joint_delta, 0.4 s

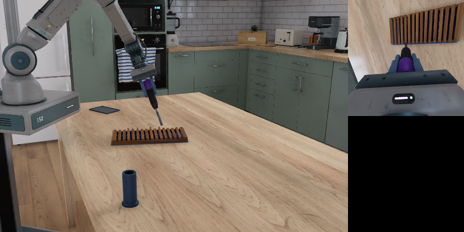R joints -41 38 17 107 -55 45 -16, 440 359 172, 40 -17 -90, -85 -43 -29, 31. Torso joints 564. Base. Camera 991 -1156 513, -27 92 -27, 96 28 0

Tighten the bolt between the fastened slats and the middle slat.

R540601550285632704296490 B500500500
